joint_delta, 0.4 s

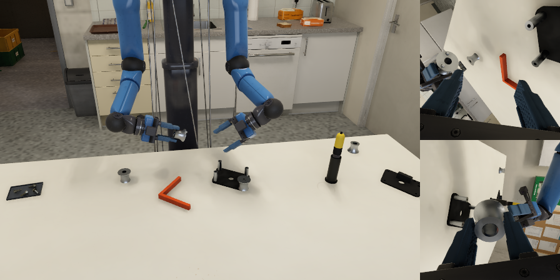R joints 13 -9 84 69 -98 -33, 344 -65 172, -2 95 -30, -25 28 93, 39. L joints 12 2 83 51 -103 -56, 406 111 162, -13 -80 -59, 70 35 -63, 72. Torso joints 819. Base. Camera 1517 -119 802, -86 14 -49, 16 99 1

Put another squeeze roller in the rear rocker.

R447497458639523591490 L535461477646483521500 B500500500
